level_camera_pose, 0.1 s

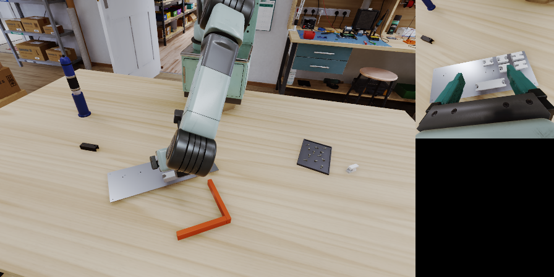R -83 411 439, -27 69 67, 93 0 38, 93. Camera 1247, 2 61 79, 100 -3 0
R479603360473569567593500538093

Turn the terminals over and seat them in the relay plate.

R474602367480578559595500532087
